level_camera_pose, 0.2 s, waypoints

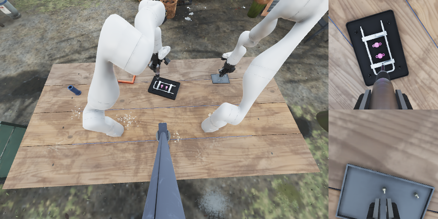R 487 750 607, 0 100 0, 96 0 28, 8. L -49 580 524, 0 100 -1, -57 -1 -82, 34. Camera 800, 0 93 36, 100 0 0
R622688402500600500596500528008 L488645381500600499443499418034

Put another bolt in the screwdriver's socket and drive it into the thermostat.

R622688402500600500596500528009 L488646381500600499443499418000
